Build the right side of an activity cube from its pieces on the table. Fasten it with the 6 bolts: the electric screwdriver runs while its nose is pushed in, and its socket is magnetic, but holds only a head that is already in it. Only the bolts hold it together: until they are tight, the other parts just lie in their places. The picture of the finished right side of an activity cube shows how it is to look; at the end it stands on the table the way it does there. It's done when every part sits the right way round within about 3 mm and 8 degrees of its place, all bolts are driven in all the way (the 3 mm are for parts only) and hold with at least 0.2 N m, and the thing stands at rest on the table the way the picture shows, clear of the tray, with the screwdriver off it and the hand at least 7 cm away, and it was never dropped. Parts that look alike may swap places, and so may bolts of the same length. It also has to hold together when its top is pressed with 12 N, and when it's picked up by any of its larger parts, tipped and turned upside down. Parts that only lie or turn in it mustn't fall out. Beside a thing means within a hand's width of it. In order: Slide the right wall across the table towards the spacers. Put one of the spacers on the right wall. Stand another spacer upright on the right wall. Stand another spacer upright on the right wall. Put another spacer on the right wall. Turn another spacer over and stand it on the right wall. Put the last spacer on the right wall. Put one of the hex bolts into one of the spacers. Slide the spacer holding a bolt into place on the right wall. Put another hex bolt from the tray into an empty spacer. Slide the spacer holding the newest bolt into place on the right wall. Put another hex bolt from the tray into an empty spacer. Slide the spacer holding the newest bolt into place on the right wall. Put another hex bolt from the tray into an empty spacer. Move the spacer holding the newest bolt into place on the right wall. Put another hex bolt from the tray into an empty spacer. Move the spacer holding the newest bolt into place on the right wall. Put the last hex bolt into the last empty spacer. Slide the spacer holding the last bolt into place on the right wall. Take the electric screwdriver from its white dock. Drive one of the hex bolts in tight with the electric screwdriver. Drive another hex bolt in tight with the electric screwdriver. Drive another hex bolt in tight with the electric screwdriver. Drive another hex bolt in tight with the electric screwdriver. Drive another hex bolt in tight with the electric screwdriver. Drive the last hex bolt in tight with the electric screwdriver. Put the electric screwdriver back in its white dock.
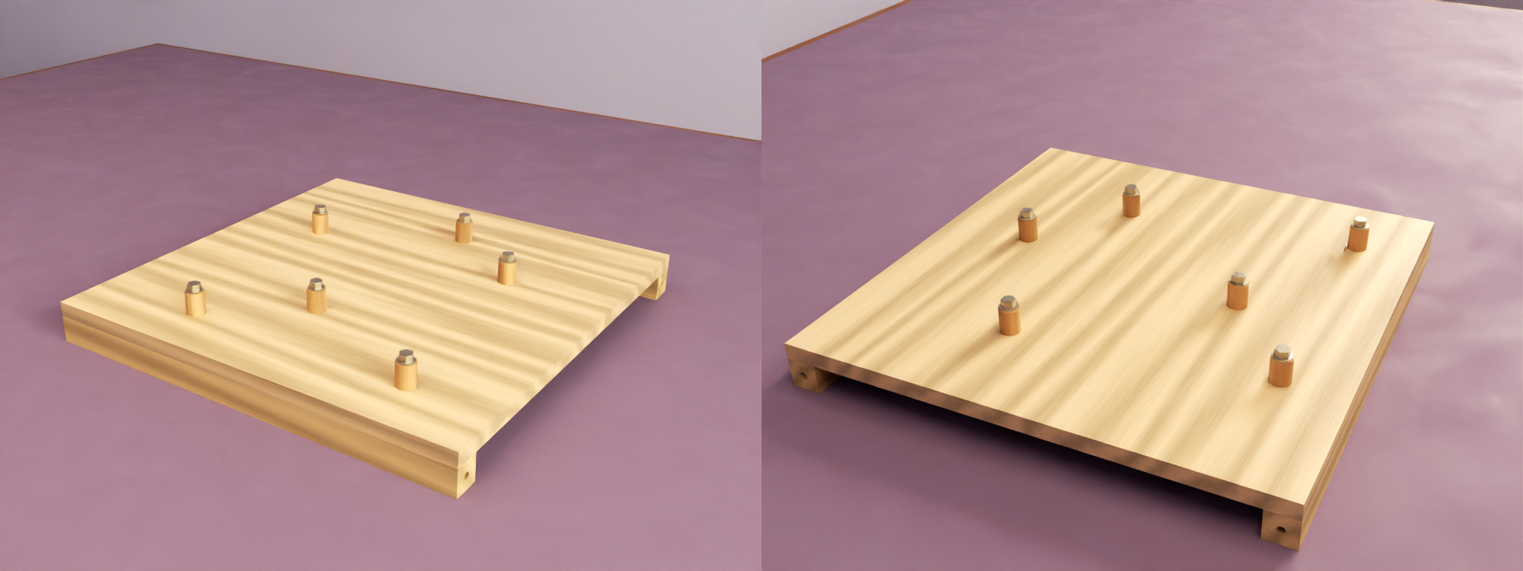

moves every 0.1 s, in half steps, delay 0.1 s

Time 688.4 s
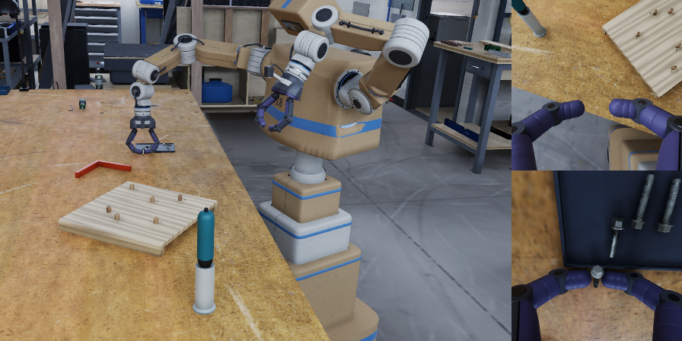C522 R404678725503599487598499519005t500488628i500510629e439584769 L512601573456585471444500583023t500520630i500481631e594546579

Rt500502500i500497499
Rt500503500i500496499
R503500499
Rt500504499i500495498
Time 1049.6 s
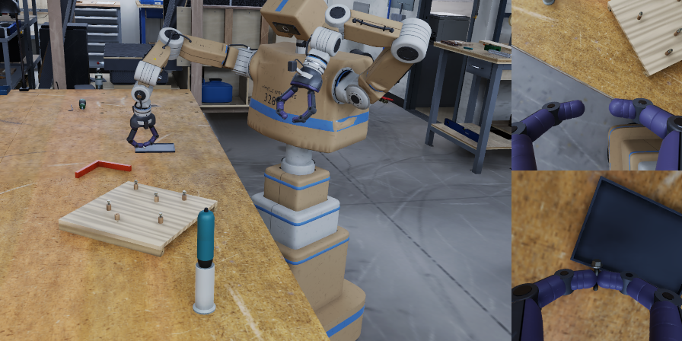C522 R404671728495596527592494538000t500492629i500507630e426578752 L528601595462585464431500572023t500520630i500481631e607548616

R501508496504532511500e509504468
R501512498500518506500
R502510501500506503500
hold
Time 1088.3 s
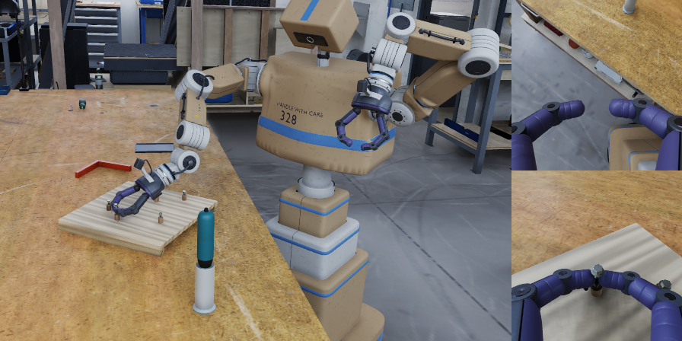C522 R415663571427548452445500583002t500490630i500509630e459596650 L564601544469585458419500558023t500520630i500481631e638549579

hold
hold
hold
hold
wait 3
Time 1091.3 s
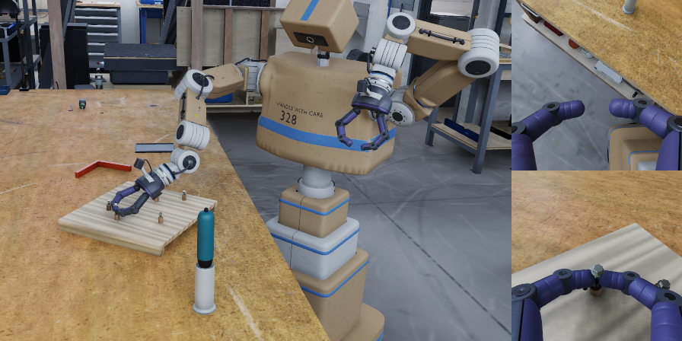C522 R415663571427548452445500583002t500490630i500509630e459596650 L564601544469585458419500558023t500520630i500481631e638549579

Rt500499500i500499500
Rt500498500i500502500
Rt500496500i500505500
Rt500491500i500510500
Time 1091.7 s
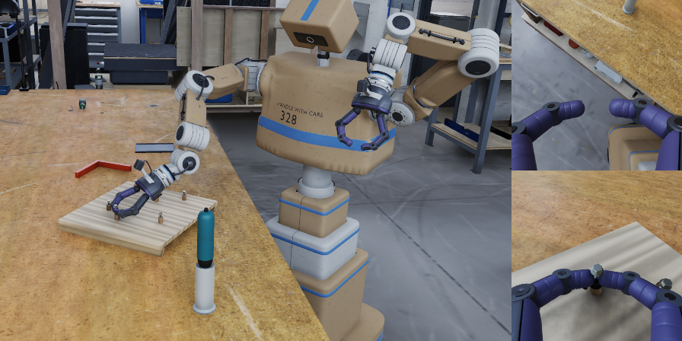C522 R415664571427548452445500583005t500489630i500510630e459596650 L564601544469585458419500558023t500520630i500481631e638549579

hold
hold
hold
hold
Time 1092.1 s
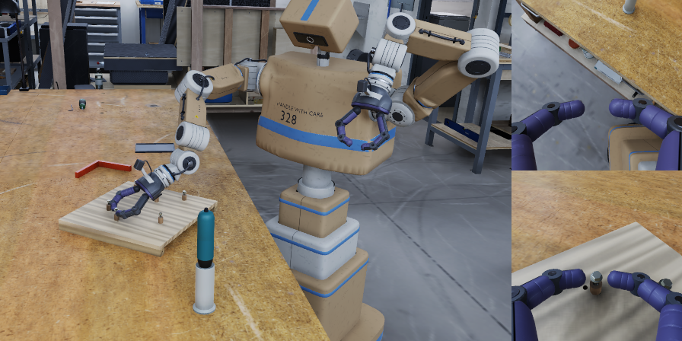C522 R415664571427548452445500583023t500480630i500519630e459596650 L564601544469585458419500558023t500520630i500481631e638549579

hold
R501498504e495510504
R501502504
R500508503
R500514503e498522501
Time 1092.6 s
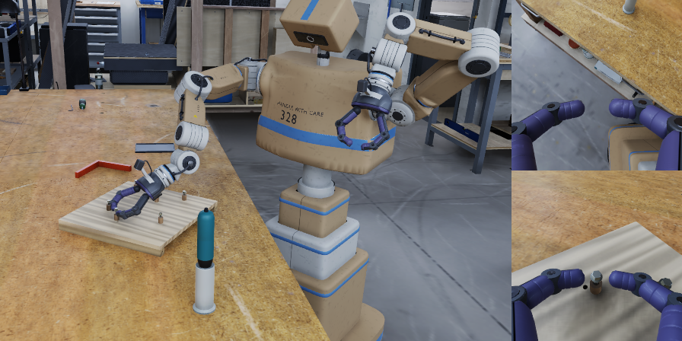C522 R415665571427548452445500584023t500480630i500519630e459598651 L564601544469585457419500558023t500520630i500481631e638549579

R500512503
R498508504
R500504503
hold
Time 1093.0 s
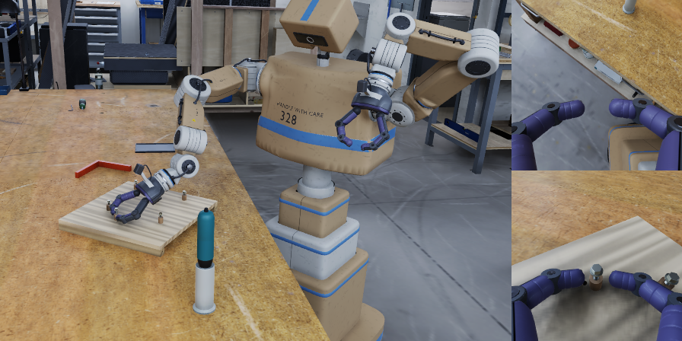C522 R415667571427548452445500584023t500480630i500519630e458600651 L564601544469585458419500558023t500520630i500481631e638549579

R501498504
hold
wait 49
R498498501
Rt500502500i500499500
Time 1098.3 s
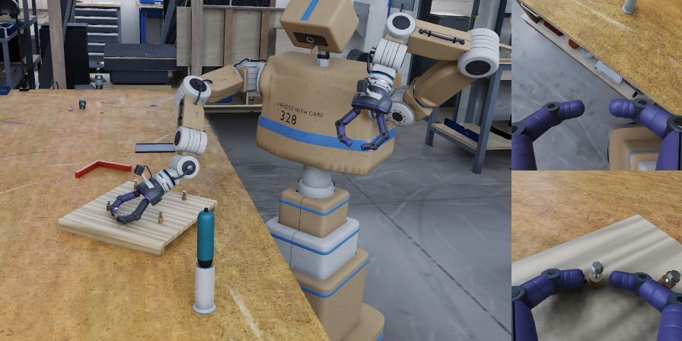C522 R415668571427548452445500583023t500480630i500519630e458600651 L564601544469585458419500558023t500520630i500481631e638549579

R498496501t500504499i500496499
hold
hold
Rt500502500i500498499
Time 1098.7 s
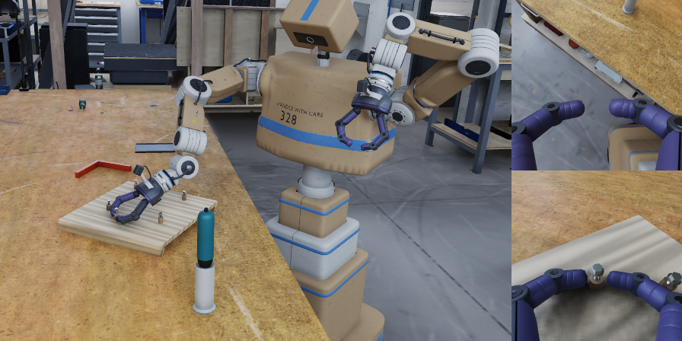C522 R415668571427548452445500584016t500484629i500516630e458601651 L564601544469585458419500558023t500520630i500481631e638549579

Ri500498499
hold
Rt500501500i500498500
Rt500501499
Rt500502499i500498500
hold
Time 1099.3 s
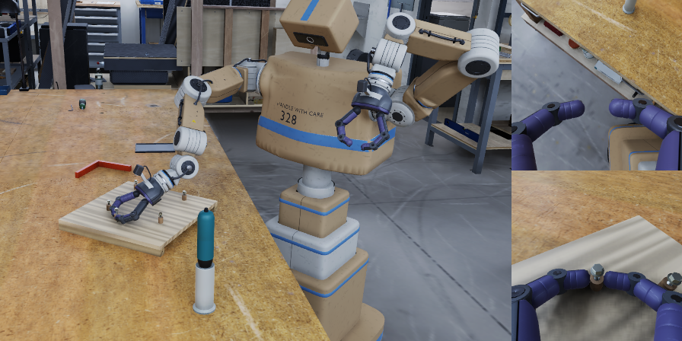C522 R415668571427548452445500583011t500486629i500514629e458601651 L564601544469585458419500558023t500520630i500481631e638549579

Ri500498500
R499496506t500502500
R499492506i500498499
R500486503i500497499
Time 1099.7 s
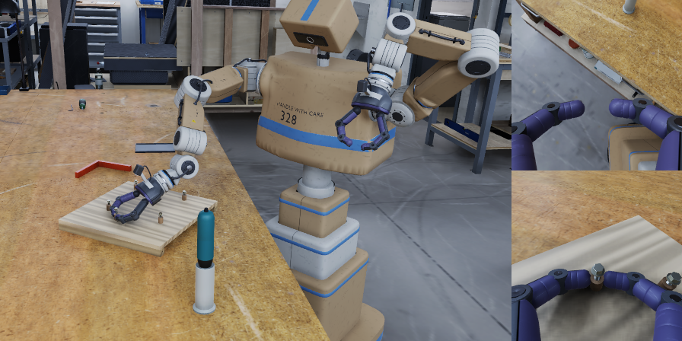C522 R415667571427548452445500583010t500487629i500513630e458600651 L564601544469585458419500558023t500520630i500481631e638549579

R500480503
R501478502
R503484497t500502499
R506492492
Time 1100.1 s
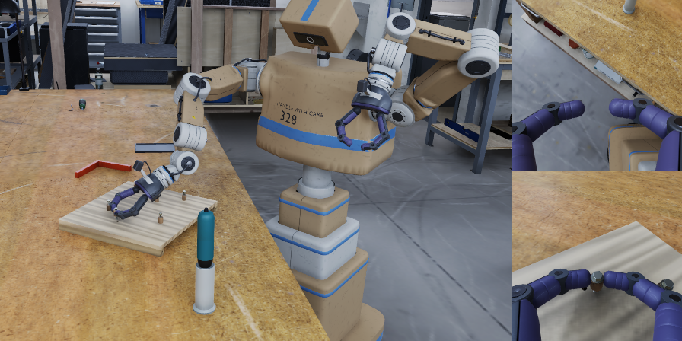C522 R415664570427548452445500583010t500487629i500513630e458598651 L564601544469585457419500558023t500520630i500481631e638549579

R508496491
R506498492
R503504497
R500508503
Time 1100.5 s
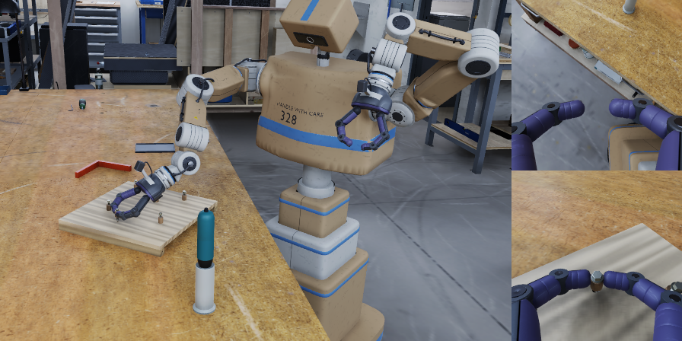C522 R416664568427548452445500584009t500487629i500513630e460599650 L564601544469585458419500558023t500520630i500481631e638549579

R501510504
R501510504
R500508503
R500504503i500498499
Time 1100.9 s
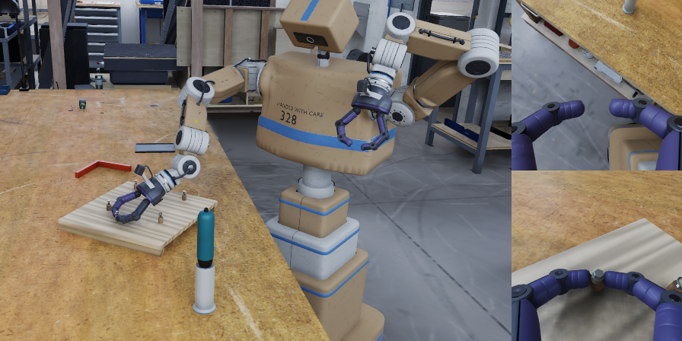C522 R416667568426548452445500584009t500487629i500513630e461601650 L564601544469585458419500558023t500520630i500481631e638549579

Rt500501500i500499500
Rt500498500i500502500
Rt500496500i500504500
R500498503t500495500i500505500
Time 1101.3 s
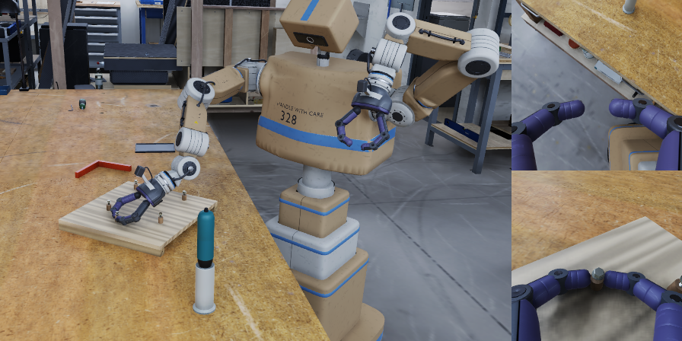C522 R416667568427548452445500583013t500485629i500515630e461602650 L564601544469585458419500558023t500520630i500481631e638549579

Rt500496500
Rt500497500
hold
hold
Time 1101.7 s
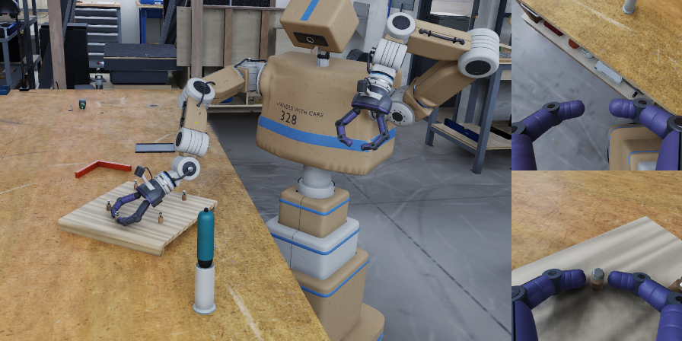C522 R416668568427548452445500583021t500481629i500519630e461602649 L564601544469585458419500558023t500520630i500481631e638549579

Ri500501501
Rt500499501
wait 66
Lt500501500i500499500
R501490504 L492494499497500503500
R501482504 L481490495494500505500t500503500i500497500
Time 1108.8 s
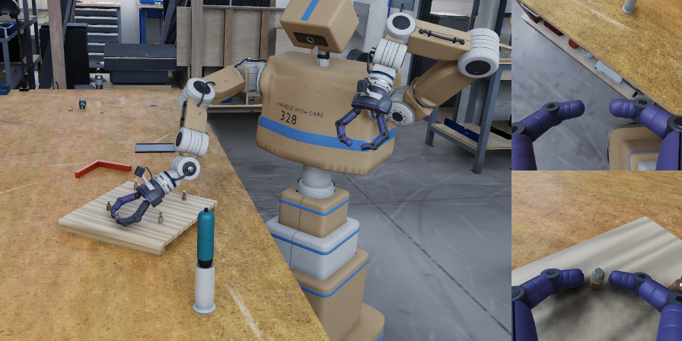C522 R416667568427548452445500583023t500480630i500519631e461601650 L563601544468585457419499558024t500521630i500480631e637549579

R499472506 L464492488486500509500t500503500i500496500
R498462507 L445496481479500515500t500503500
R501436520502498499500 L429498471473500520500t500505500i500495500
R507410536505496496500 L419500466469500523500t500503500i500498500
